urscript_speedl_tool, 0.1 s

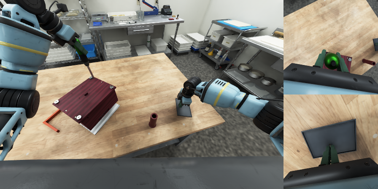R 279 572 381, 0 100 0, -13 0 -99, 4. L -295 217 465, 20 90 39, 87 1 -49, 32. Base. Camera 1347, 0 76 64, 100 0 0

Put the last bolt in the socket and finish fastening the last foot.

speedl(in_tool([0.001, -0.004, -0.005, 0.00, 0.00, 0.00]), a=5) # right
rq_move(239) # right
speedl(in_tool([0.000, 0.000, 0.000, 0.00, 0.00, 0.00]), a=5) # left
rq_move(255) # left
set_base([0.000, 0.000, 0.00])
